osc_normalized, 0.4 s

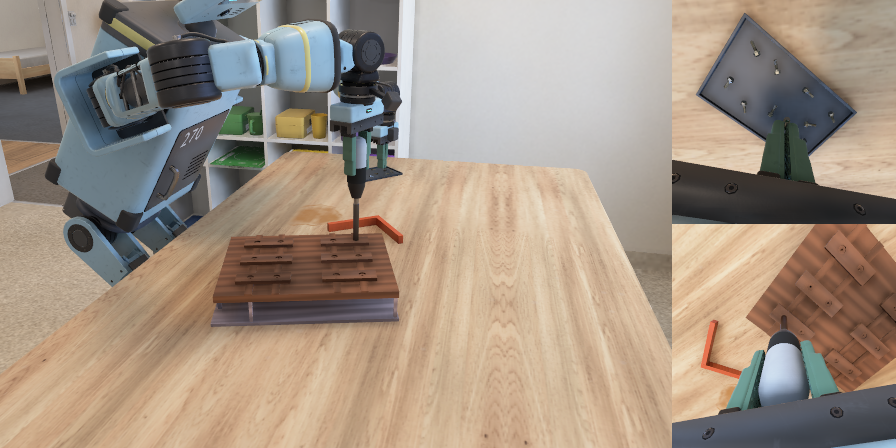R 550 -232 978, -1 0 -100, -34 -94 1, 36. L 483 412 795, 0 -2 -100, 32 95 -2, 2. Base. Camera 779 -1251 1286, -24 89 -38, 97 25 -1

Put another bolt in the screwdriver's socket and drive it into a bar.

[-0.035, 0.197, 0.172, 0.000, 0.000, 0.000, 0.99, 0.003, -0.355, 0.279, -0.427, 0.141, 0.538, 0.90, 0.000, 0.000, 0.000]
